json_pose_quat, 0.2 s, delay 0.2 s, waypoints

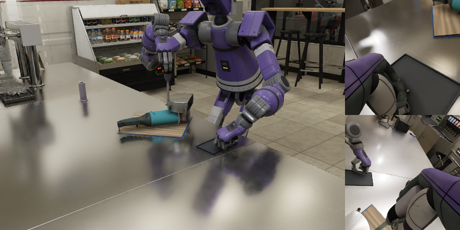R 523 -7 284, 0 5 -100, 73 68 3, 29, tips 15 22 124, 23 66 125, 6 67 126, -10 43 55. L 557 305 -1, -21 -23 -95, -83 56 5, 0, tips 18 -39 106, 19 -51 108, 7 -45 63, -10 -43 56. Base. Camera 1578 892 572, -72 -60 -34, -63 77 -2
{"right": {"position": [0.523, -0.007, 0.284], "rotation": [0.008, -0.397, -0.918, -0.021], "gripper": 0.029, "thumb": [0.015, 0.022, 0.124], "index": [0.023, 0.066, 0.125], "middle": [0.006, 0.067, 0.126], "ring": [-0.010, 0.043, 0.055]}, "left": {"position": [0.557, 0.305, -0.001], "rotation": [0.150, 0.464, -0.871, 0.053], "gripper": 0.000, "thumb": [0.018, -0.039, 0.106], "index": [0.019, -0.051, 0.108], "middle": [0.007, -0.045, 0.063], "ring": [-0.010, -0.043, 0.056]}, "base": [0.000, 0.000, 0.000]}

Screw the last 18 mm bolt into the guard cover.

{"right": {"position": [0.525, -0.006, 0.290], "rotation": [0.012, -0.405, -0.914, -0.023], "gripper": 0.015, "thumb": [0.018, 0.053, 0.114], "index": [0.022, 0.052, 0.121], "middle": [0.005, 0.051, 0.120], "ring": [-0.010, 0.043, 0.056]}, "left": {"position": [0.557, 0.305, 0.001], "rotation": [0.150, 0.463, -0.872, 0.059], "gripper": 0.001, "thumb": [0.019, -0.051, 0.099], "index": [0.022, -0.038, 0.098], "ring": [-0.010, -0.042, 0.056]}}
